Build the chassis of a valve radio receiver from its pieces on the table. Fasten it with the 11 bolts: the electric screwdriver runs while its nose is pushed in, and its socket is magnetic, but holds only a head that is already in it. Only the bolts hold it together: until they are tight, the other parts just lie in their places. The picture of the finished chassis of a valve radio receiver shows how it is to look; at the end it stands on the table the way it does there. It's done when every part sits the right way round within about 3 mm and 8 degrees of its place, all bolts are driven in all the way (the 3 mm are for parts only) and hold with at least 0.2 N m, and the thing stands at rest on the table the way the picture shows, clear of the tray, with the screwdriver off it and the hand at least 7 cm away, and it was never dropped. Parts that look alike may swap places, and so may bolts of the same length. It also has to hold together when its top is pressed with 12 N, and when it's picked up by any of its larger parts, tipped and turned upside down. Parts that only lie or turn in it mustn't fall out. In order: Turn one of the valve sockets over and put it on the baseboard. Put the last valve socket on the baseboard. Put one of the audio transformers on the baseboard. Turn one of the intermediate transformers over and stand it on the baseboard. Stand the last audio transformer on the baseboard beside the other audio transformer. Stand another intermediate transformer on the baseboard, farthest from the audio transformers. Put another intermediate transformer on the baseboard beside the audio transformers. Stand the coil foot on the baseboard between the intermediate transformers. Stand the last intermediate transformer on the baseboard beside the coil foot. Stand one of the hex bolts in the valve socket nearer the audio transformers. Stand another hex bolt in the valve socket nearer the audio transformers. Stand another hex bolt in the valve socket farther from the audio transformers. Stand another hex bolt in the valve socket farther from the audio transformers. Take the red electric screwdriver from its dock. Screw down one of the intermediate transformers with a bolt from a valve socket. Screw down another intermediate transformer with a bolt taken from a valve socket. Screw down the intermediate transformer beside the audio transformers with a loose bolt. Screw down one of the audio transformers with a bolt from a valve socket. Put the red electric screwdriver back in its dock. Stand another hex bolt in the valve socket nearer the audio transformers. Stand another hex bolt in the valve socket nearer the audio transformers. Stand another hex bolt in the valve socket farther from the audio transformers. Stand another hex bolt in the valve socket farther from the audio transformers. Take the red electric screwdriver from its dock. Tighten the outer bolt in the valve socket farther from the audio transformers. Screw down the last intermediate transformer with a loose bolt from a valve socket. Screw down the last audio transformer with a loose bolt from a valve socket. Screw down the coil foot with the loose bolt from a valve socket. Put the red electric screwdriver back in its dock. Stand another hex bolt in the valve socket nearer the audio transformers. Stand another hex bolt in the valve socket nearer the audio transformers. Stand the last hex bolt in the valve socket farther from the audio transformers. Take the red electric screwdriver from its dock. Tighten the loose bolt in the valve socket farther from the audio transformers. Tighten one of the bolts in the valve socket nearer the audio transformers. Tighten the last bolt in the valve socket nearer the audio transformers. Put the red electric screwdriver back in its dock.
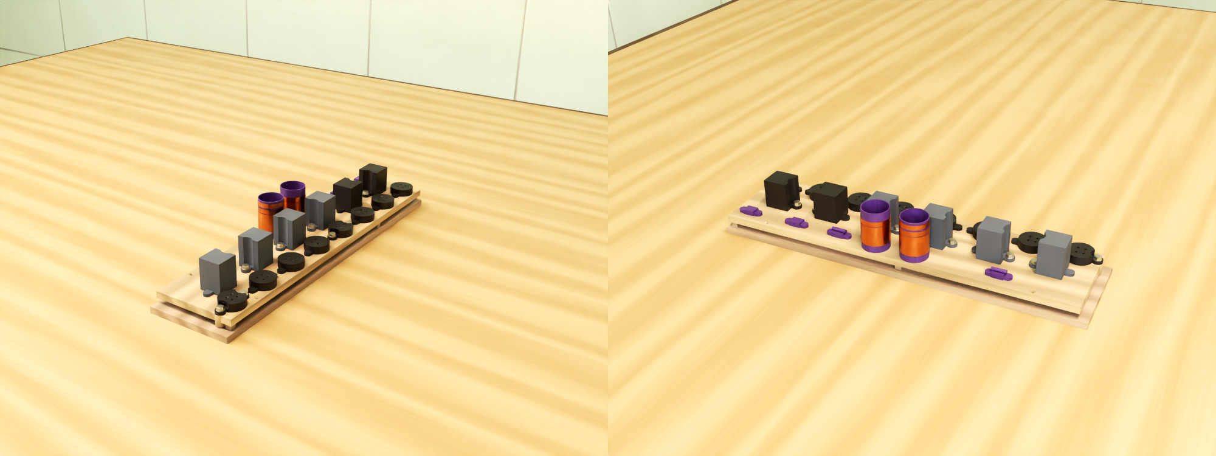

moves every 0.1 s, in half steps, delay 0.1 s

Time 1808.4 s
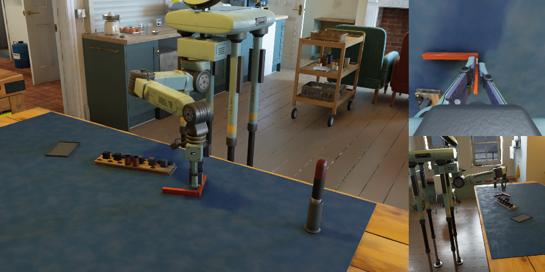C522 R497666552500600500484500401006e442601624

R500510500
hold
hold
hold
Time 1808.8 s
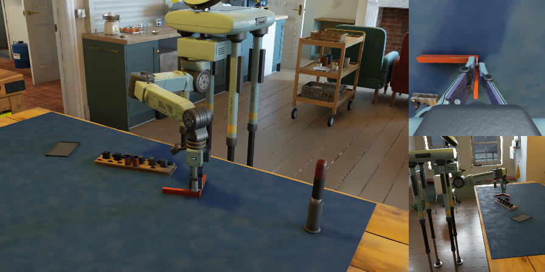C522 R497669552500600500484500401006e442602624

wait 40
R500502500
R500504500
R500506500
hold
R500502500
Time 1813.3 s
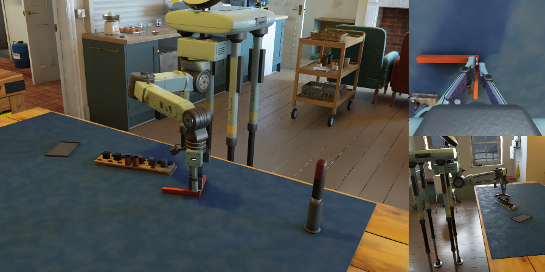C522 R497670552500600500484500401006e442603624

R500502500
R500504500
hold
R499502498
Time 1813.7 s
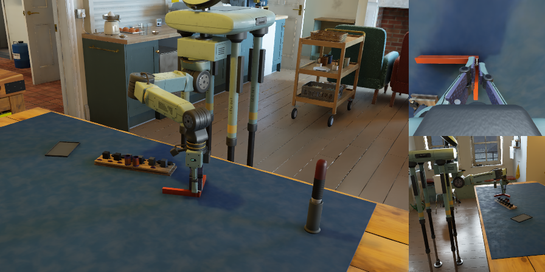C522 R497671552500600500484500401006e442603624

R499502498
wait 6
R500502500500500500503
hold
R500498500500500500506
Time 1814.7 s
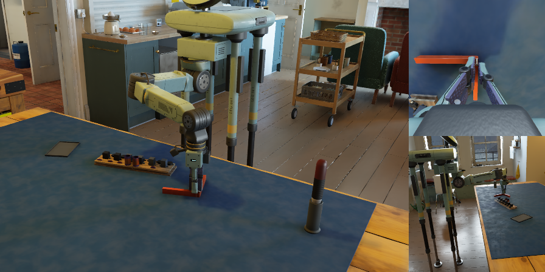C522 R496671552500600500484500401009e442603624

R501486502500498500500
R501476502500490500500
R501480498500468500500
R500492494500444500500
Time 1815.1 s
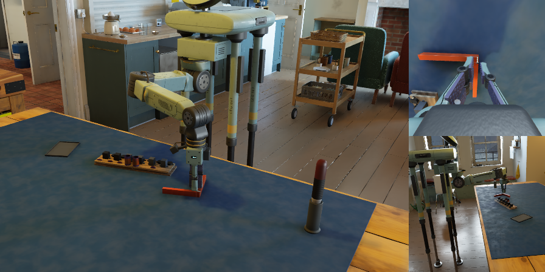C522 R497667552500600500490500400013e442602624

R502500493500426500500
R502500493500416500500
R503500495500414500500
R505502494500410500500
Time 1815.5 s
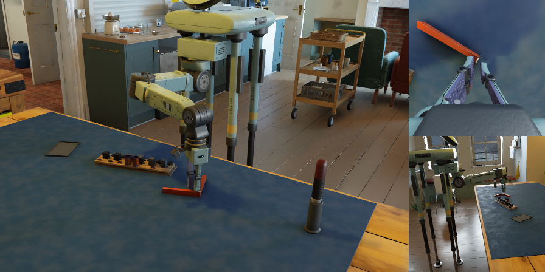C522 R497667550500600500545500411013e443603623

R505500494500410500500
R505500494500412500500
R505500496500410500500
R506500498500410500500
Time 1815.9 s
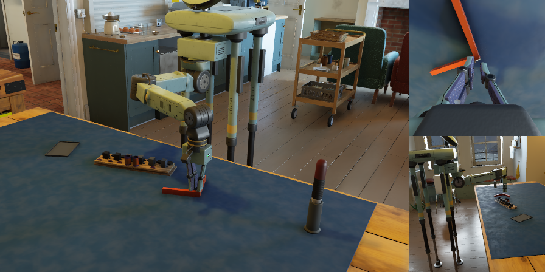C522 R498667549500600500591500459013e445604622

R506498498500412500500
R506500500499410498500
R505500503499412498500
R505500503500412500500
